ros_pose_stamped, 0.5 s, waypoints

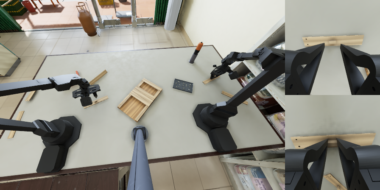R 375 -630 17, 0 0 -100, 39 -92 0, 17. L 257 296 57, 2 3 -100, 28 -96 -2, 34. Head -6 60. Camera -94 -6 652, 50 -5 -87, -10 -100 0
right_pose: {position: {x: 0.3754, y: -0.6301, z: 0.0166}, orientation: {x: -0.980, y: -0.197, z: -0.001, w: 0.002}}
right_gripper: {position: 0.0167}
left_pose: {position: {x: 0.2569, y: 0.2961, z: 0.0573}, orientation: {x: -0.990, y: -0.142, z: -0.011, w: 0.014}}
left_gripper: {position: 0.0336}
head: {pan: -0.099, tilt: 1.047}

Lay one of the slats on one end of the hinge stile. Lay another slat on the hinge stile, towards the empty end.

right_gripper: {position: 0.0122}
left_pose: {position: {x: 0.2564, y: 0.2975, z: 0.0568}, orientation: {x: -0.983, y: -0.181, z: -0.001, w: 0.007}}
left_gripper: {position: 0.0335}
